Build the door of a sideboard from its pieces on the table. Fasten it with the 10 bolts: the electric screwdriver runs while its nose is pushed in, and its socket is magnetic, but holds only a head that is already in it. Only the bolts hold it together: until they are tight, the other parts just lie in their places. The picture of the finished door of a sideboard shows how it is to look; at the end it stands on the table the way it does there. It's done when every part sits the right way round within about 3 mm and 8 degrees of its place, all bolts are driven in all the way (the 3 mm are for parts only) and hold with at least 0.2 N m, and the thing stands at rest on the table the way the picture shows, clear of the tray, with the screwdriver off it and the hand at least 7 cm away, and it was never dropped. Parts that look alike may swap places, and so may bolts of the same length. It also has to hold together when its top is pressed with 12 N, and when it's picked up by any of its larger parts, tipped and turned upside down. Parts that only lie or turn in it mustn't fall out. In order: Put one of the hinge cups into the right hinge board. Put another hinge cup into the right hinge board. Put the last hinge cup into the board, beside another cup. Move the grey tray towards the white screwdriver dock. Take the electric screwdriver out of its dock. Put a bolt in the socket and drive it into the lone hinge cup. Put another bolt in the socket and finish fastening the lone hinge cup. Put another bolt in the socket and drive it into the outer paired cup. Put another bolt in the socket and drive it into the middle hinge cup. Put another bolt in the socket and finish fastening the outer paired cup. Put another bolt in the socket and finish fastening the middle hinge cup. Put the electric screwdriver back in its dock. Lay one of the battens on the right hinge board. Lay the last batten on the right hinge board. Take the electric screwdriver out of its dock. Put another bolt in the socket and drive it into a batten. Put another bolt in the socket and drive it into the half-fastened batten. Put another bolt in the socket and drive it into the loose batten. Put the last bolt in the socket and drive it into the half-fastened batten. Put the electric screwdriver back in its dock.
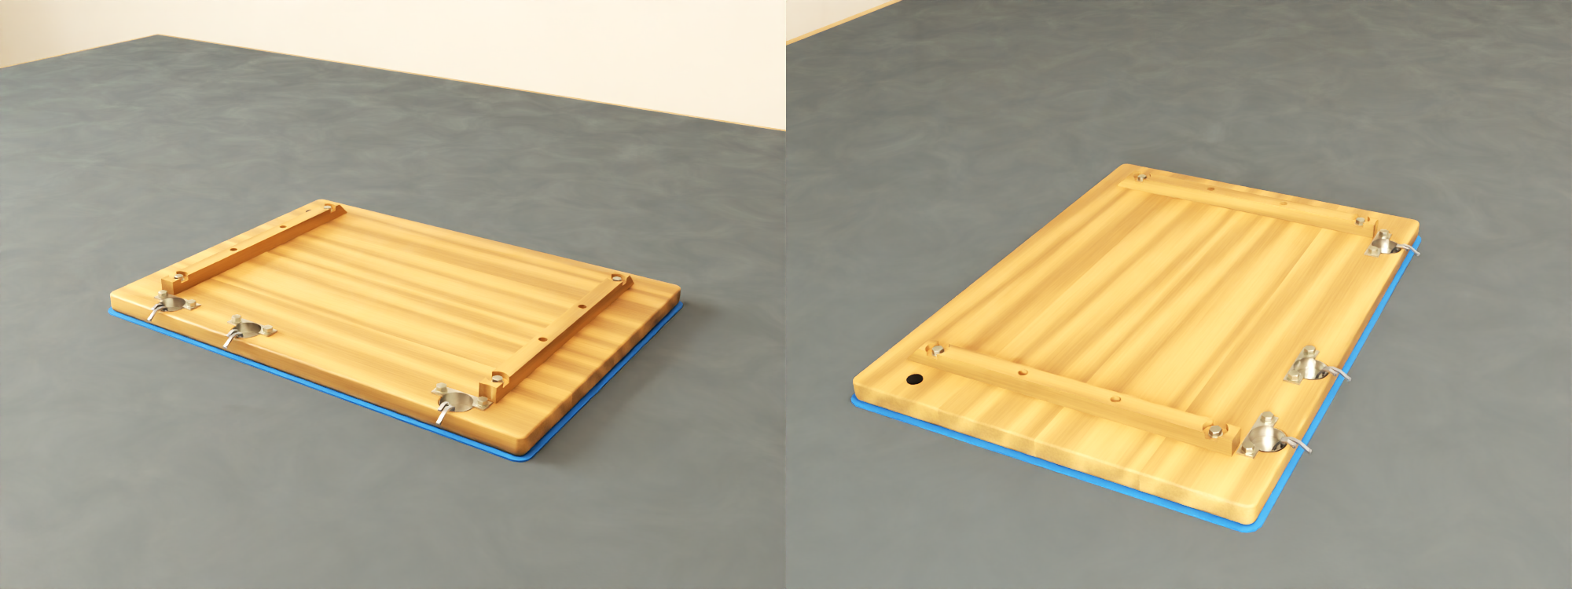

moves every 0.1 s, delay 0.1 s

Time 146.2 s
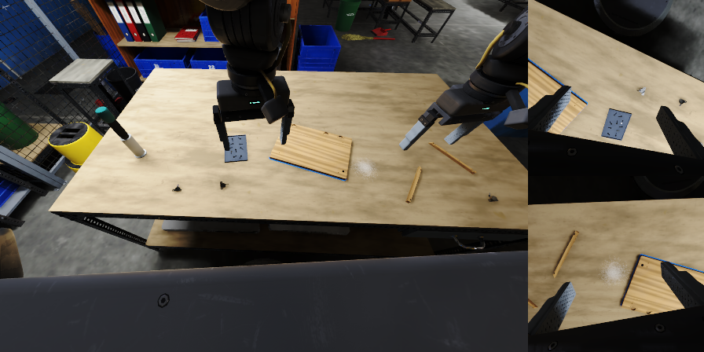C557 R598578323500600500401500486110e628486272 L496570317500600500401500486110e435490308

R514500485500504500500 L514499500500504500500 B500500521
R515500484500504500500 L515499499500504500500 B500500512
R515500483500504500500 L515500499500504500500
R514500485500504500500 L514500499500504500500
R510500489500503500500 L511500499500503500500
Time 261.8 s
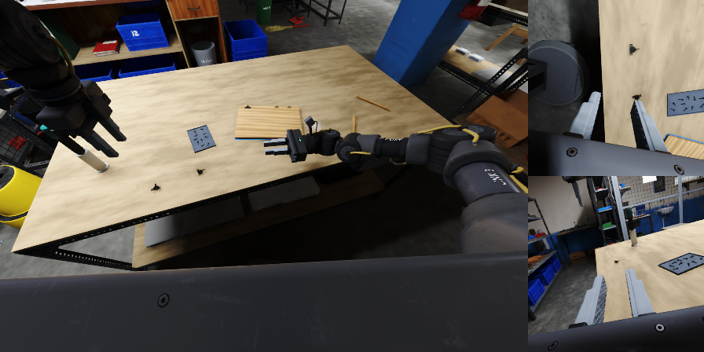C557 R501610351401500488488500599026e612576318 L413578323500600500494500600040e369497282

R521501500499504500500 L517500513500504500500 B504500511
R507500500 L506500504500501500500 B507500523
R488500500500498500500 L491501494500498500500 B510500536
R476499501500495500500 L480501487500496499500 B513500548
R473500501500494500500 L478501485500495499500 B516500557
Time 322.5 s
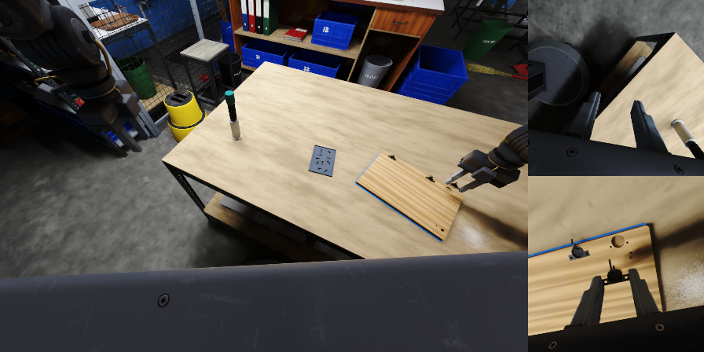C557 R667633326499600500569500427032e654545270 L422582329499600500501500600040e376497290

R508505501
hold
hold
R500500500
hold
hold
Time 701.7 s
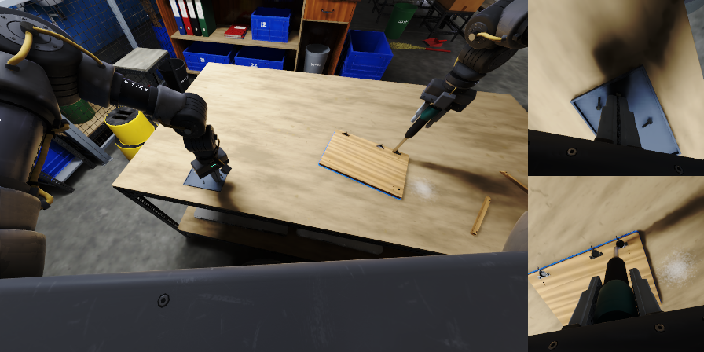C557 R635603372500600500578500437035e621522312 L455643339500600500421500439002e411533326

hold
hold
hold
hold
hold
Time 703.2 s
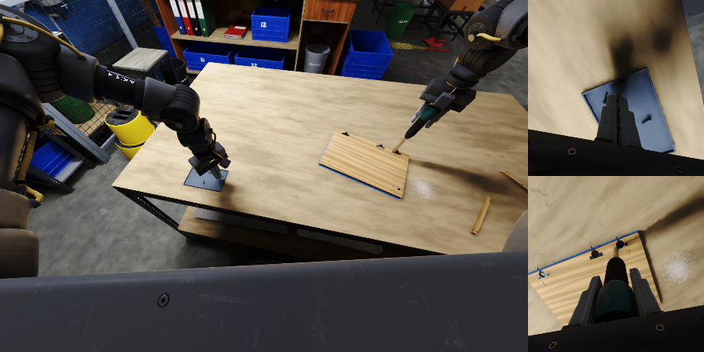C557 R635603372500600500578500438035e621522312 L457637340509600502429508430002e404530323

L527479511497462465500
R500505500 L529478512493460461500
L529478512489463459500e452543471
L526480513486468461500
L523483512486474464500
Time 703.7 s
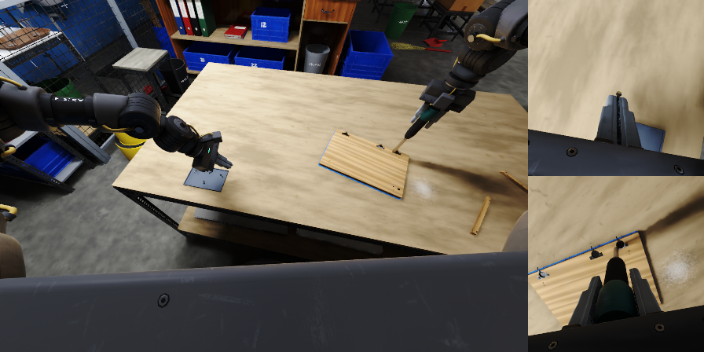C557 R635604372500600500578500438035e622523312 L471626346563576517502521402002e375550309

R500505500 L518488509489481472500
L512491506492488481500
R500505500 L507495503495494490500
hold
hold
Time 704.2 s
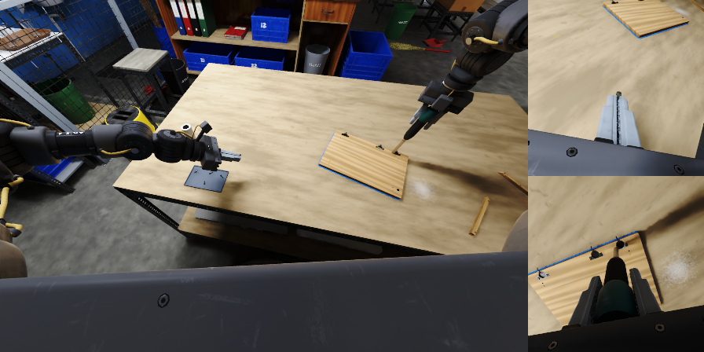C557 R635605372500600500578500438035e621523312 L478621349581554525530500405002e370561304

hold
hold
hold
hold
hold
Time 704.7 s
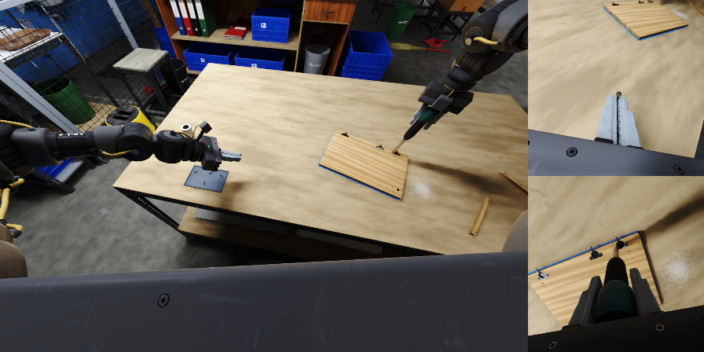C557 R635605372500600500578500438035e621523312 L478621349581554525530500405002e370561304

hold
hold
hold
hold
hold
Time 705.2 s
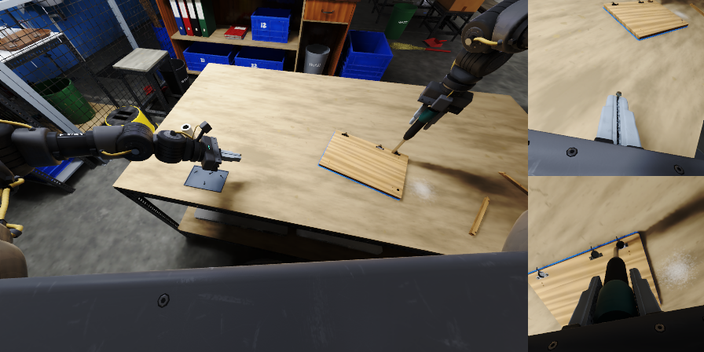C557 R635605372500600500579500438035e621523312 L478621349581554525530500405002e370561304

hold
hold
hold
hold
hold
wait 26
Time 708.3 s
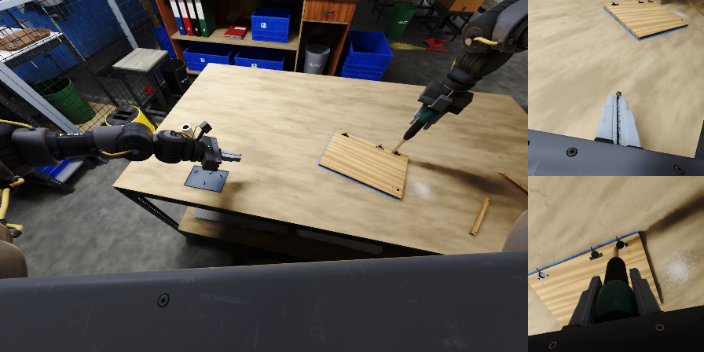C557 R635605372500600500578500437035e621523312 L478621349581554525530500405002e370561304

hold
hold
hold
hold
R500502499
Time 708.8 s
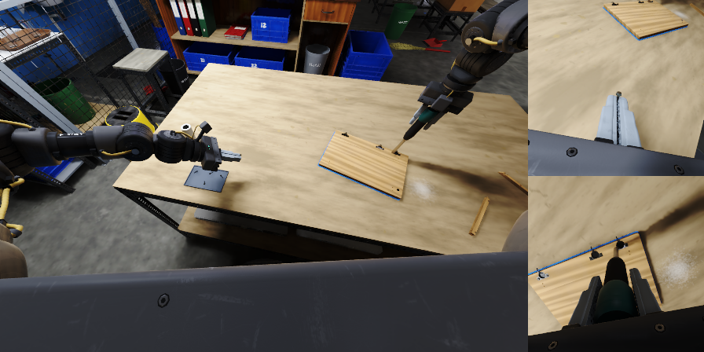C557 R635605372500600500578500437035e621523312 L478621349581554525530500405002e370561304

R500500499
R500498499
R500496500
R499493500
R499490499
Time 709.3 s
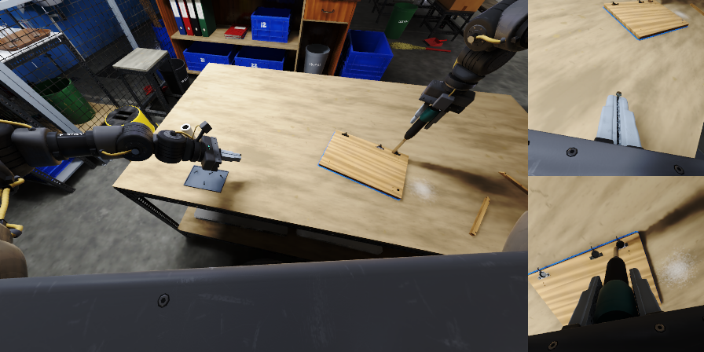C557 R635604371499600499578500437035e621522312 L478621349581554525530499405002e370561303

R495487498500499500500
R490487498500498501500
R479487498500497502500
R469487496499495502500
R457487495499493503500
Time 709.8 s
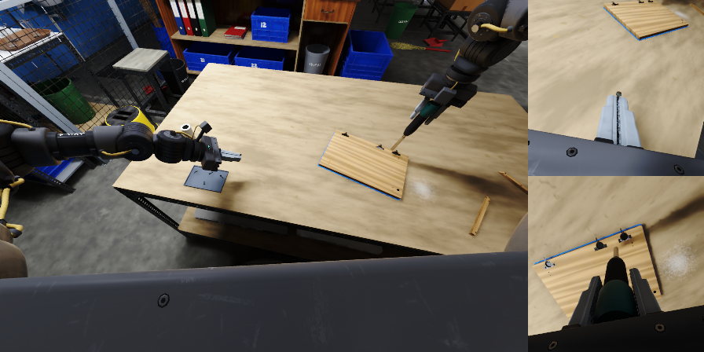C557 R629599371498600499580501440035e621519311 L478621349581554525530500405002e370561304

R449487494499492504500
R444488492499492505500
R444488492499491505500
R445489493499491505500
R444489493499491505500e490491504
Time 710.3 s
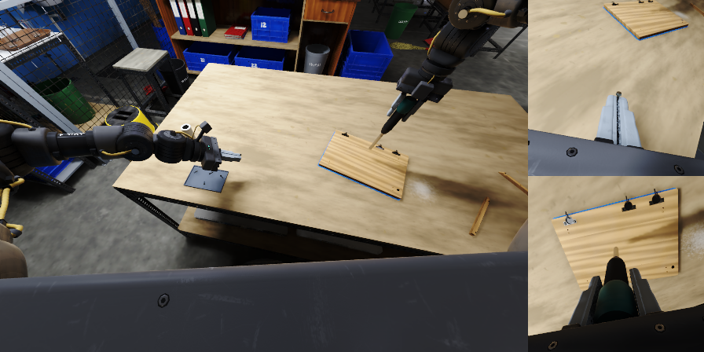C557 R604593368492600497587506452035e620515309 L478621349581554525530500405002e370561304

R444489493499491505500
R443488492500491506500
R444488492500491506500
R445488492500491505500
R444489492500491505500e481493509
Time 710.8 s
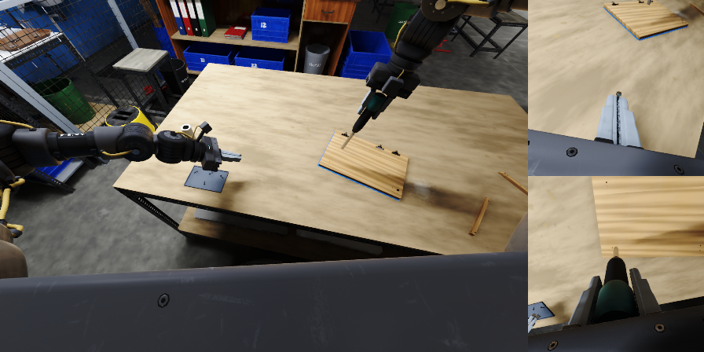C557 R573588364483598495593514467035e613511313 L478622349581554525530500405002e370561304

R444489492500491505500
R445488492500492506500
R445488493500492506500
R444489493500491506500
R444489493501491505500
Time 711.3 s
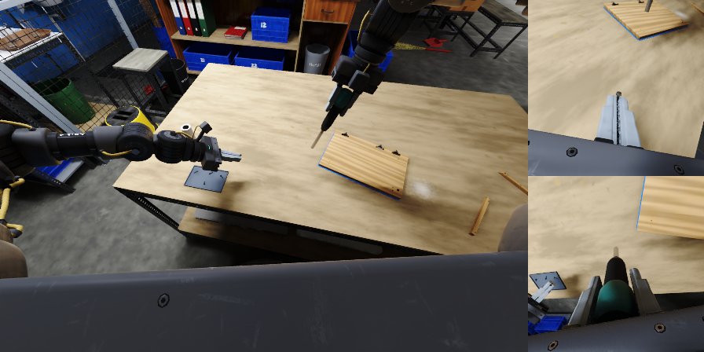C557 R545582360476597492596523482035e602509318 L478622349581554525530500405002e370561304

R444488493501491505500e473495509
R445488493501492506500
R445488494501492506500
R445489494501492506500
R446490494501492505500
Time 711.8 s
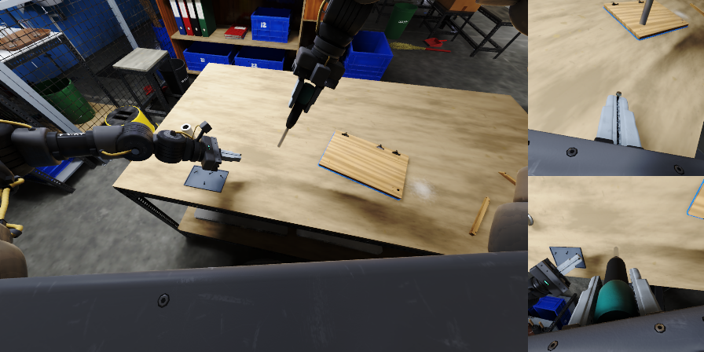C557 R517577357468594489595531496035e588507323 L478621349581554525530500405002e370561304

R448491494502492505500
R454494494502493505500
R464498495501495504500e479501504
R477502496500497503500
R487505498
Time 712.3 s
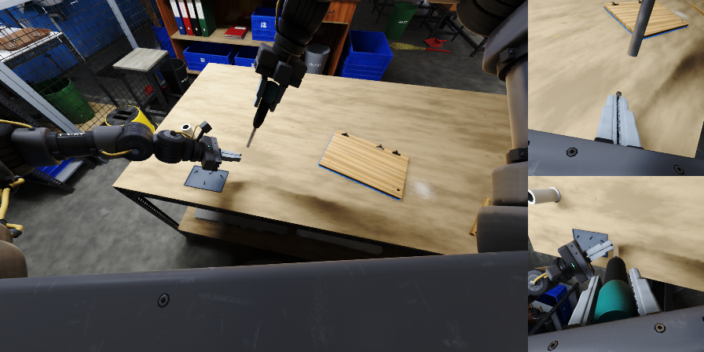C557 R498575355464592487593537506035e576508326 L478621349581554525530500405002e370561304

R494505499
R498503499
hold
hold
R500499500
hold
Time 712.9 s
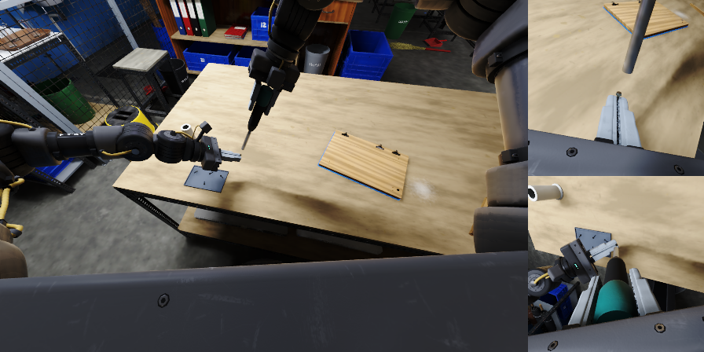C557 R495577354463592487592538507035e574509327 L478622349581554525530500405002e370561304

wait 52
R500500500
R499502500
R498506499
R496511499
R495513498
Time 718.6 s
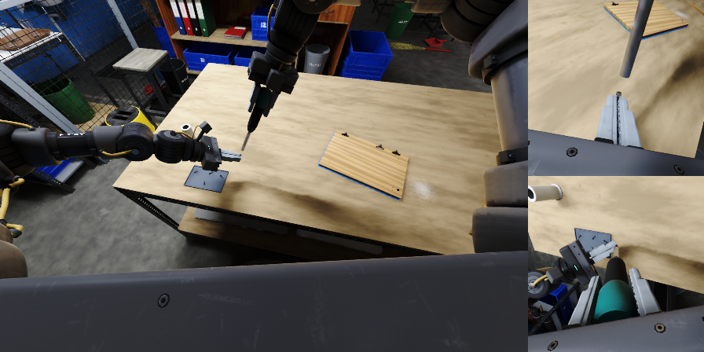C557 R494580354463592487592538507035e573511328 L478622349581554525530500405002e370561304

R496510499
R498507499
R499504499 L500499500
R499502498
R499501499
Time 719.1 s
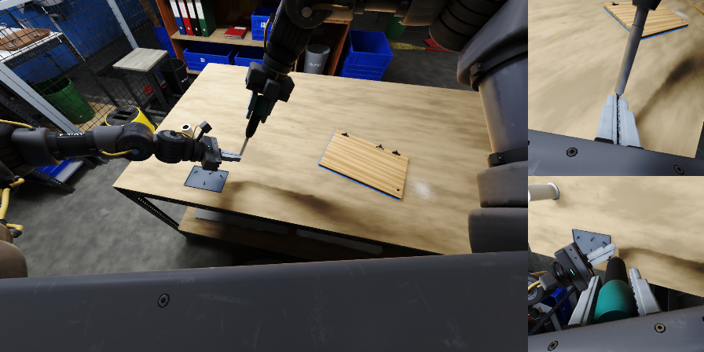C557 R493584354463592487592538507035e572513329 L478621349581554525530500405002e370561304

hold
R501500499
hold
hold
R499499499500499500500
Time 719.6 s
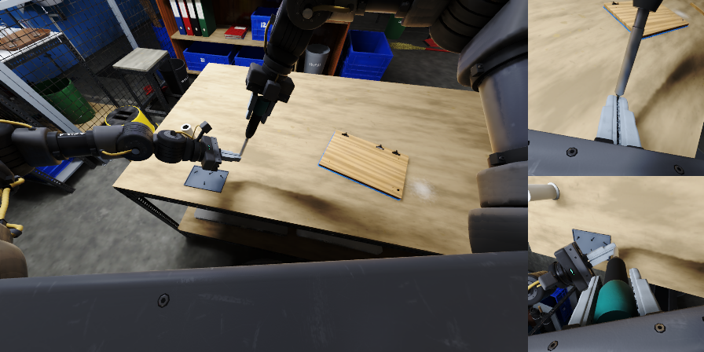C557 R493584354462592487592539507035e573514329 L478622349581554525530499405002e370561304

R499499500
R499499500502496501500
R500500500505488502500
R501500500508479503500
R501500499510475503500
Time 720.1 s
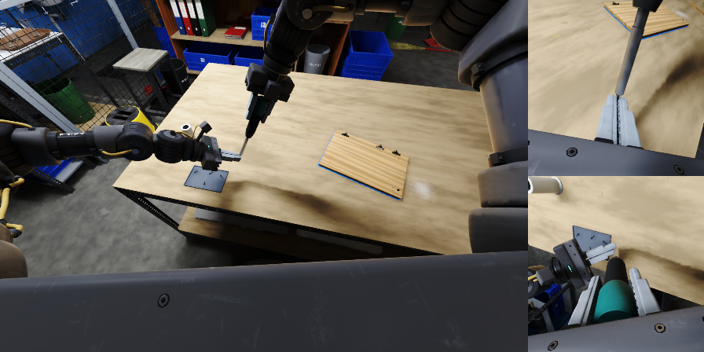C557 R493584354463592487589539524035e572513328 L478622349580554525530500405002e370561304

R500499498511475504500
R499499499511475503500
R500499500510475503500
R500499500510474503500
R501499500510475504500e498491496
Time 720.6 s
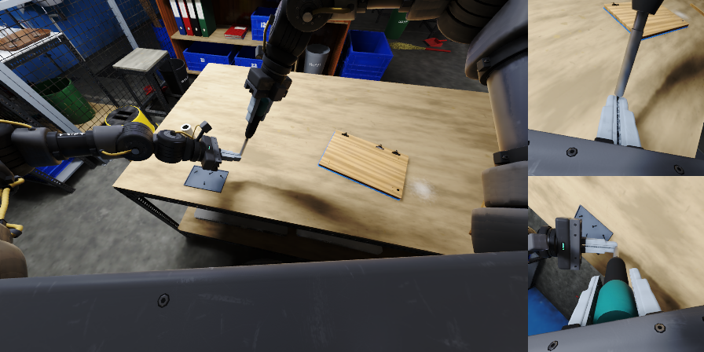C557 R492584354463592487566536566035e572510327 L478621349581554525530500405001e370561304

R501499499510475503500
R500498499510475503500
R500498499510475503500
R500498500510475503500
R500499500510474503500
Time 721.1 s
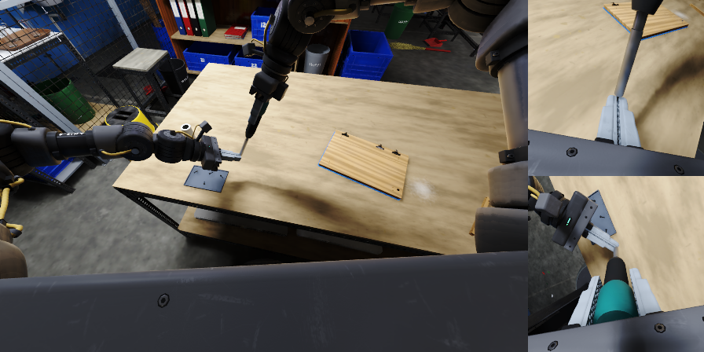C557 R492584354463592487529524592035e571506325 L478621349581553525530500405001e370561304

R501499500509478503500
R501499499505488502500
R501499499502496500500
hold
hold
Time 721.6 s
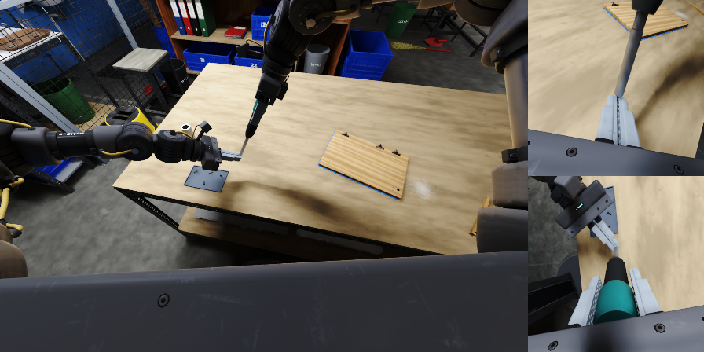C557 R492584354463592488509517598035e570505325 L478621349581554525530500405001e370561304

hold
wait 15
L500500499500500500514
L500500499500500500509
hold
R500498500
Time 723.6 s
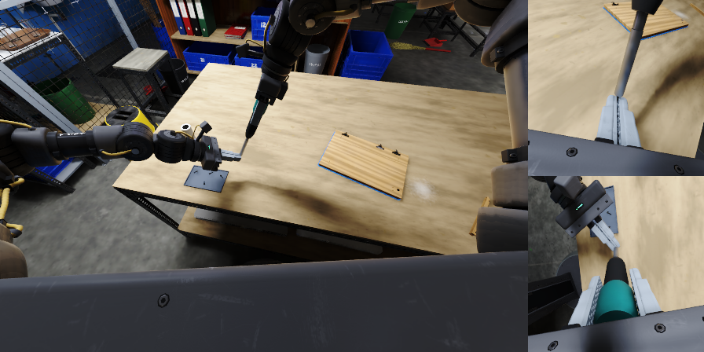C557 R493584354463592488509517598035e570504325 L478621349581554525530500405014e370561304

hold
hold
L499499500
R501497500 L498498499
R502494500 L496497498
R503491500 L494495498
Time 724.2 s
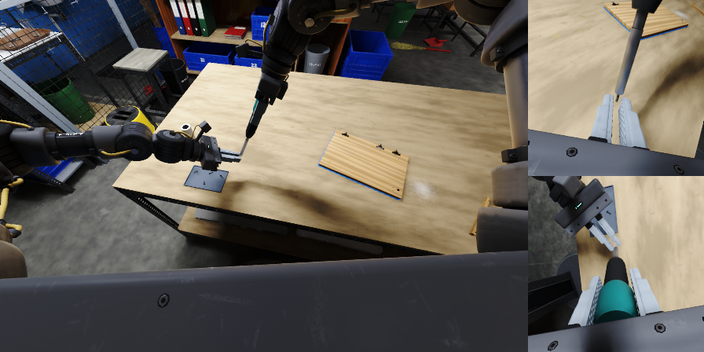C557 R493584354463592488509517598035e570504324 L477621349581554525530499405009e369560303

R506491501499501500500 L490494497499499500500
R512491503499504499500 L486494496495497501500
R522493505497508498500 L481495494490493504500
R533496507496513496500 L475495491484489506500
R545499509495518495500 L468495489478484508500
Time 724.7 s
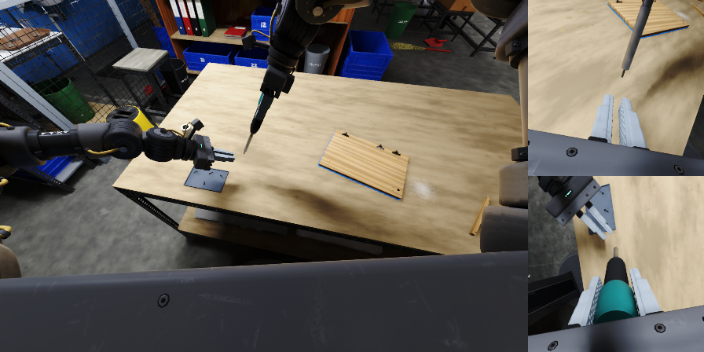C557 R497580355464593488515518597035e574502323 L472619347579557525534494406009e366557300

R553502510494522493500 L463495486473480510500
R557504510493524493500 L459494485471476512500e494465493
R558505511493525492500 L456494484471473513500
R558505511494526492500 L454494483472471514500
R557505511495526492500e523502490 L454495483474470515500
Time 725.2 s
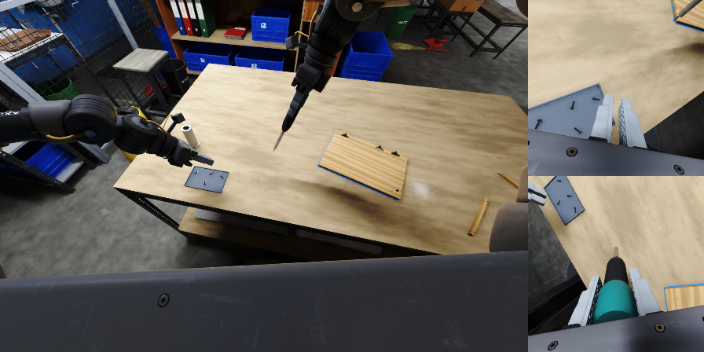C557 R523583360471595490551524582035e588503321 L453617341559579520567466434009e361545295

R557504511495525493500 L455493483477469516500e503471497
R556504511495525493500 L455493483479468516500
R557503511496526493500 L455492484482466517500
R557503511497526493500e521507496 L455492484484465518500
R556504511497526493500 L458494485487468517500
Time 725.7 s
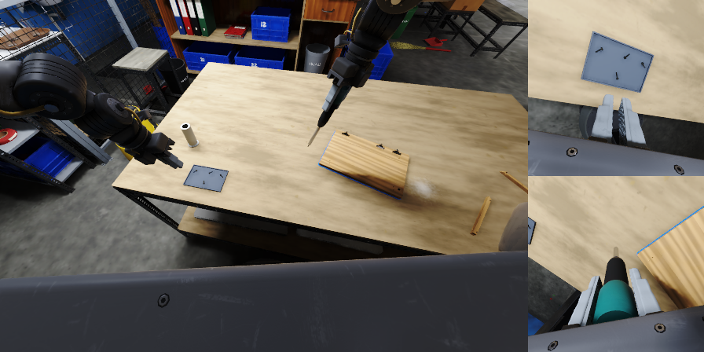C557 R555584366480598494587521545035e601504316 L428611332524597509597476500009e362528293

R556505510497525494500 L464494487489472515500e509480504
R557505510497526494500 L471496490492478512500e510479504
R557504511498526494500 L480496493495485509500
R557504511499526493500 L488498496498491506500
R557505511499526493500 L494499498499496503500
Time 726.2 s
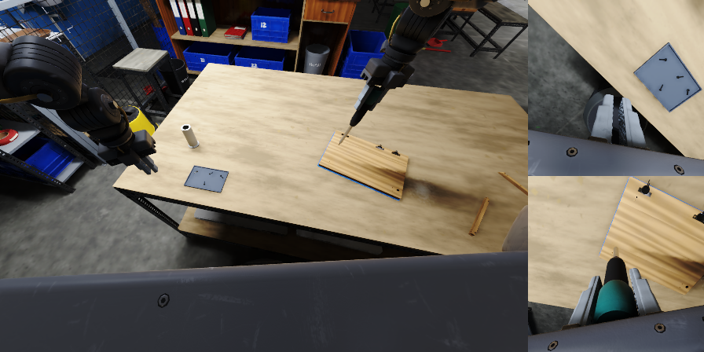C557 R583588372488599496599512501035e609509314 L413610326502600500592498540009e364521294

R557504511499526494500
R556504511500526495500
R553505511501525495500
R548507510501522495500
R537509508501517496500
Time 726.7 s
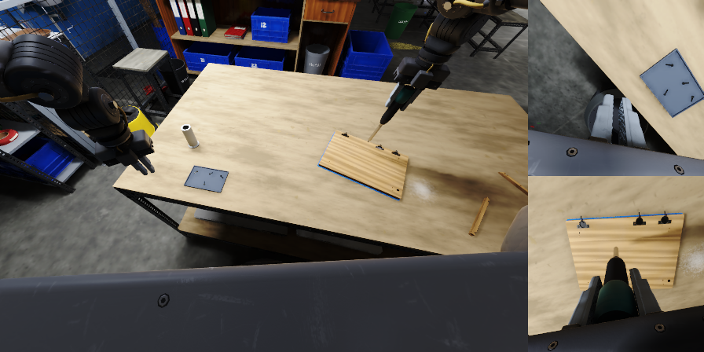C557 R609590377495600499592504461035e611513315 L412610326500600500591500542009e365521294

R525511506500512497500
R514511504500507498500
R505510502
R501507501
R500504499
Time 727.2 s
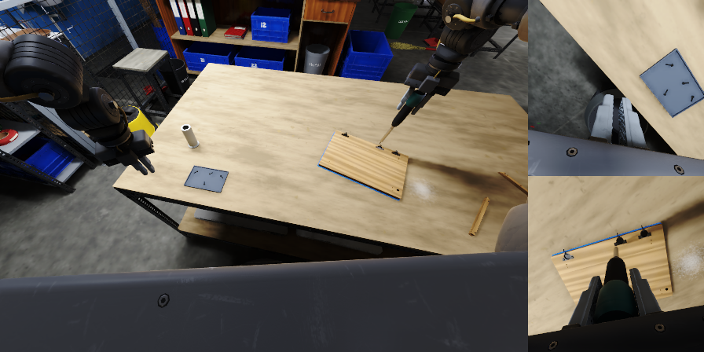C557 R621597379499600499583500444035e610519318 L412610326500600500591500542009e365521294

R500501499
hold
hold
hold
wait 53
R500501500
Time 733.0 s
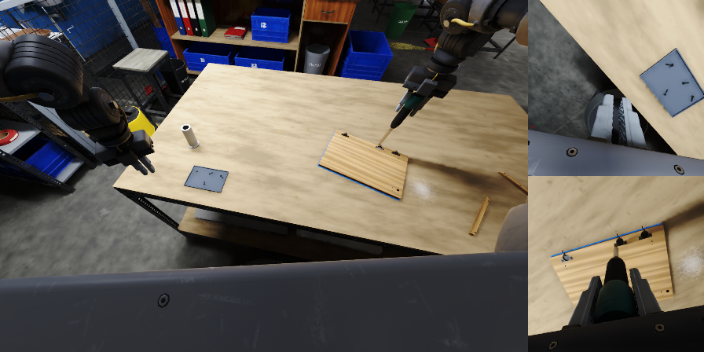C557 R621598379499600500583500444035e610520318 L412610326500600500591500542009e365521294

R500503501
R500506501
R500506501
R500506500
R500504499
